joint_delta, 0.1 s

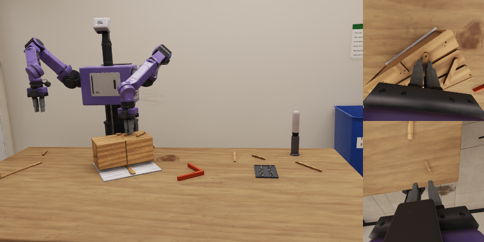R joints 157 36 20 112 -25 -74 53, 461 -260 1022, 1 0 -100, 0 -100 0, 24. L joints 130 35 29 96 -36 -68 39, 531 262 917, -1 0 -100, 22 98 0, 11. Torso joints 735. Base. Camera 2128 773 1324, -97 -15 -21, -14 99 -4

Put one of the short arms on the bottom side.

L498499500500498503500515
